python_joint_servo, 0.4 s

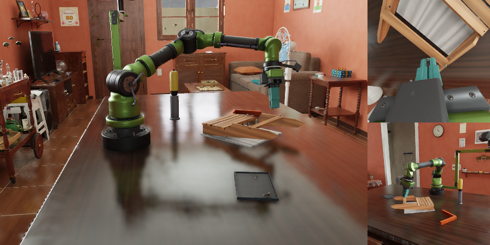R joints -36 63 -68 65 -113 -93 14, 538 -11 122, -1 -31 -95, 8 95 -31, 6. Camera 73 -1130 382, 11 96 -27, 99 -12 -2
arm.servo_j([-0.631, 1.101, -1.187, 1.127, -1.964, -1.627, 0.241])
arm.gripper.move(0.006)

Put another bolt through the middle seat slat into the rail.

arm.servo_j([-0.744, 1.009, -1.099, 1.203, -1.931, -1.661, 0.093])
arm.gripper.move(0.000)
